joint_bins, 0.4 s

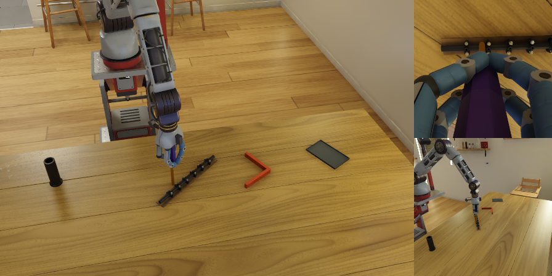R joints -11 49 98 2 34 -119, 775 120 156, -2 2 -100, -62 78 3, 0, tips 21 -1 143, 18 10 146, -18 7 144, -18 -7 145. Torso joints 531. Base. Camera 1806 4 1125, -74 17 -64, 22 98 1

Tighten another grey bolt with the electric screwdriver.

128 128 128 128 128 128 0 128 128 128 128 128 128 128 128 128 128 128 128 128 128 128 128
